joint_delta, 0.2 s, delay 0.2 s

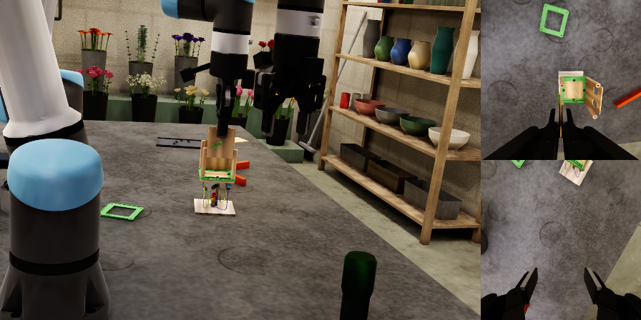R joints 1 -15 117 102 90 71, 430 -281 251, -1 -1 -100, 94 34 -1, 69. L joints 42 13 99 111 89 32, 381 -56 196, -1 0 -100, 18 98 0, 1. Camera 67 -1169 439, 30 92 -26, 95 -28 10

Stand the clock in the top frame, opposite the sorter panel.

R500500500500500500500 L500505510515500500499
